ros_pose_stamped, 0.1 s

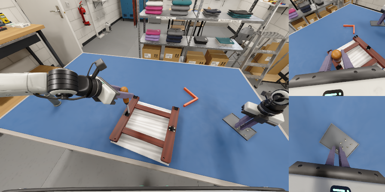R 404 -545 25, 0 0 -100, -57 -82 0, 15. L 484 78 222, 51 -50 -70, -70 -71 0, 35. Base. Camera 148 0 583, 66 0 -75, -1 -100 0
right_pose: {position: {x: 0.4042, y: -0.5452, z: 0.0253}, orientation: {x: -0.955, y: 0.296, z: -0.002, w: 0.000}}
right_gripper: {position: 0.0146}
left_pose: {position: {x: 0.4838, y: 0.0775, z: 0.2220}, orientation: {x: 0.852, y: -0.351, z: 0.359, w: 0.147}}
left_gripper: {position: 0.0350}
base: {forward: 0.0000, left: 0.0000, turn_left: 0.000}

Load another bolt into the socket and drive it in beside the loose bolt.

right_pose: {position: {x: 0.4041, y: -0.5452, z: 0.0252}, orientation: {x: -0.955, y: 0.297, z: -0.003, w: 0.000}}
left_pose: {position: {x: 0.4837, y: 0.0777, z: 0.2217}, orientation: {x: 0.852, y: -0.351, z: 0.358, w: 0.146}}
left_gripper: {position: 0.0001}
